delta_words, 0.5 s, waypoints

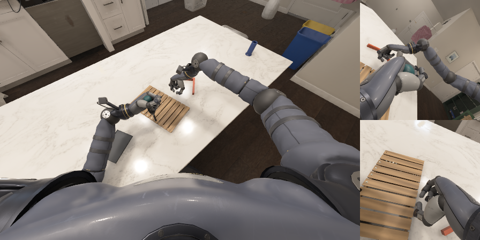R -25 533 450, -13 92 -38, -71 18 68, 4, tips 18 33 107, 18 61 108, 6 44 74, -10 41 66, -21 39 60. L -69 401 280, 95 -4 -32, -31 8 -95, 0, tips 36 -65 102, 20 -37 70, 5 -36 69, -9 -31 65, -22 -29 63. Base. Camera 598, 0 89 46, 100 0 0

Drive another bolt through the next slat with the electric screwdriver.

R right 0 close 1t500500500i501500500m500500500r500500500l500500500 L right 2 down 5 near 1 tipaway 0t498495497i502491486m500491487r499489487l499489483 B500500500
